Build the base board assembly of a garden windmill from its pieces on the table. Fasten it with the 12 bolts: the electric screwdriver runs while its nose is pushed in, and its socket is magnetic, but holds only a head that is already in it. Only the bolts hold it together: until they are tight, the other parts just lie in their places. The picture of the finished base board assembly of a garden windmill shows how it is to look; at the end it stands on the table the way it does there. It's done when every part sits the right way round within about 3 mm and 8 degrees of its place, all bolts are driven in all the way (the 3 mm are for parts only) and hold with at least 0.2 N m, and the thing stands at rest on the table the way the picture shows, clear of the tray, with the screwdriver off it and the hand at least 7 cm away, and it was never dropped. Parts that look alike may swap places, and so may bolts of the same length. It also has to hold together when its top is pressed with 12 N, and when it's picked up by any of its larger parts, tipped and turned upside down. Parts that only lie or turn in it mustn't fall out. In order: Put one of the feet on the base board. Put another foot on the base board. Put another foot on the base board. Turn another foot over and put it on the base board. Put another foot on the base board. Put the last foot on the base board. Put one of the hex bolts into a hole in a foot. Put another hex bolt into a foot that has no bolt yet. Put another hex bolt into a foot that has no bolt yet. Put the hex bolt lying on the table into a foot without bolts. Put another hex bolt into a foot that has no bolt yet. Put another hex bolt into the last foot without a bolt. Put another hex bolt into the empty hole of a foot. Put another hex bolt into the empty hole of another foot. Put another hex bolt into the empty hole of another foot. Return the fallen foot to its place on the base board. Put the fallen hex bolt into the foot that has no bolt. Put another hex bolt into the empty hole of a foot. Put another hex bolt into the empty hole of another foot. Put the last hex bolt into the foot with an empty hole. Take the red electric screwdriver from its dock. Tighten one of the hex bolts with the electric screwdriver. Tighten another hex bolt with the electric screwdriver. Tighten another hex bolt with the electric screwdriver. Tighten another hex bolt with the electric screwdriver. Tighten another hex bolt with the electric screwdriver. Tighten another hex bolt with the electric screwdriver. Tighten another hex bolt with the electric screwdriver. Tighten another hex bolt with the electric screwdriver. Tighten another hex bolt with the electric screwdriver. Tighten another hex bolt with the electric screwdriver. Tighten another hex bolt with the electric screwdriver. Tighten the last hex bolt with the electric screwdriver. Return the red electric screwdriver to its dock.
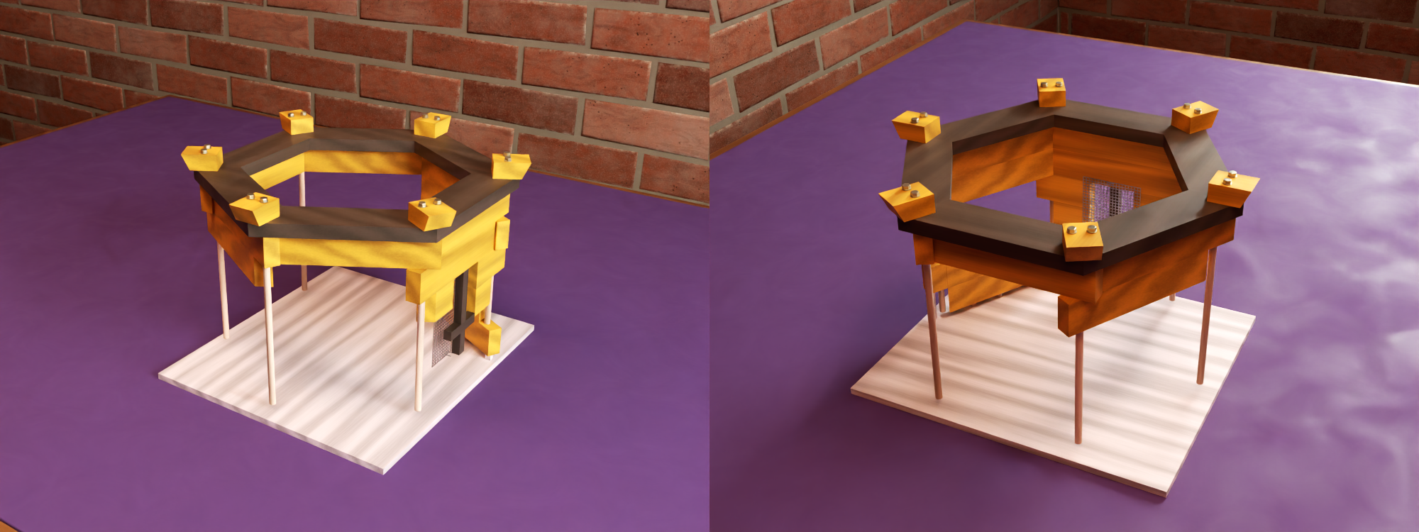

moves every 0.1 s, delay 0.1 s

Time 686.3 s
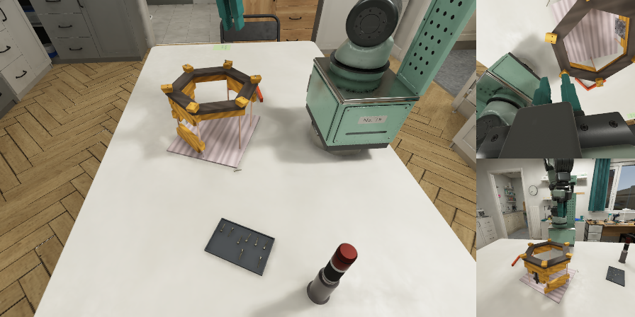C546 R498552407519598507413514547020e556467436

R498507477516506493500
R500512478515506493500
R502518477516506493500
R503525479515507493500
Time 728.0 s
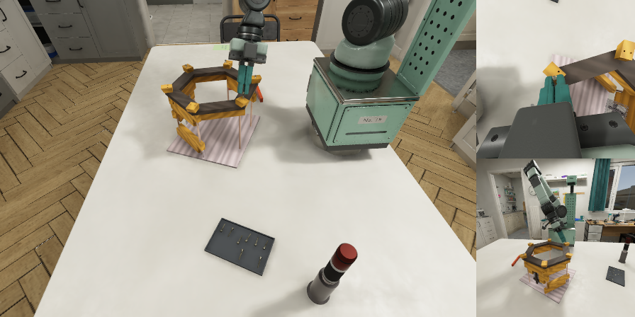C546 R503593404487588454402482494006e549480468

R501504500
R500503500
R499502500
hold
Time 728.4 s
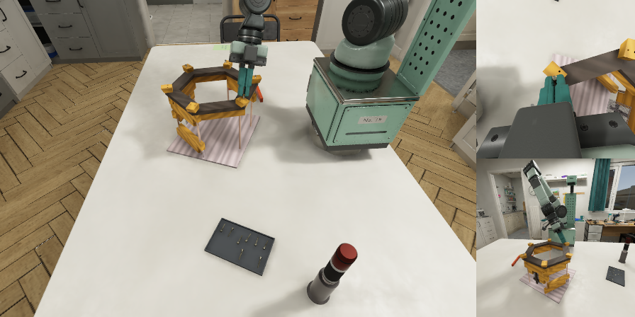C546 R504595404487588454402482494006e548480468

R500500500
hold
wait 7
R500500500500500500514
R500500500500500500505
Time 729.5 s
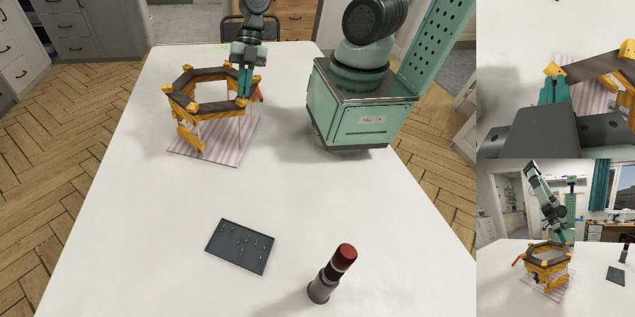C546 R504595404487588454402482494006e548481468

hold
hold
hold
hold
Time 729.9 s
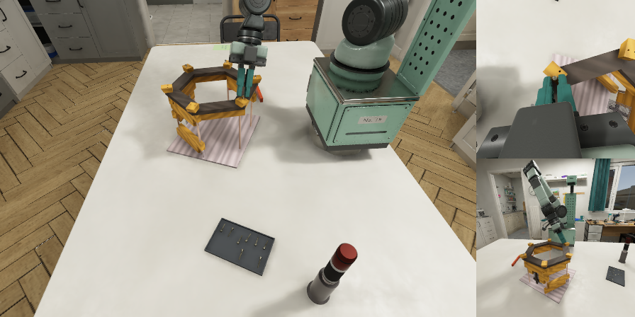C546 R504595404487588454402482494011e548481468

hold
hold
hold
hold
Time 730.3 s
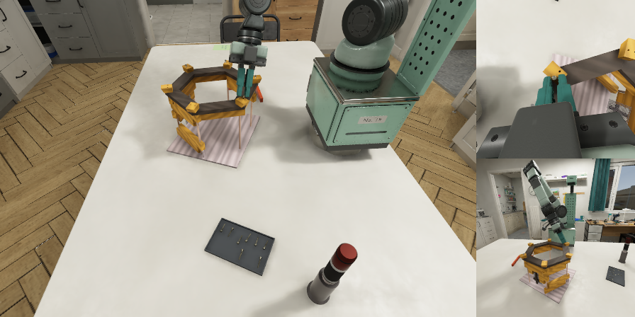C546 R504595404487588454402482494011e548481468

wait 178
R500496501
R501490503
R502483501500501499500
R504476494499504498500
R504479480499507496500
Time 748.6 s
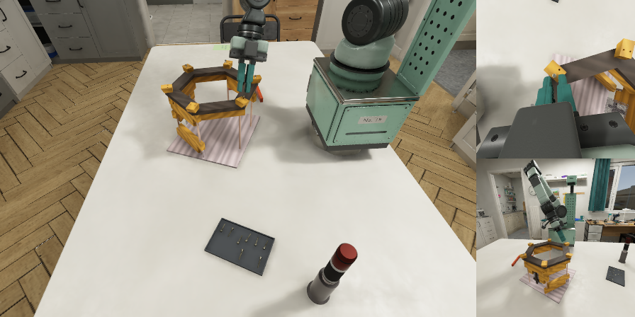C546 R504591405487588454402483495011e552478468

R503493463499508494500
R501505452500508493500
R500513450501508493500
R499516451501507494509
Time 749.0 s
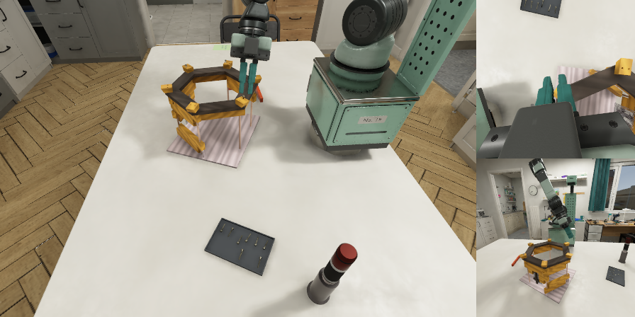C546 R505587390489588454401491506011e549474456

R499518453502506495500
R501519454504505494500
R502520456505505494500
R503522455505505495500
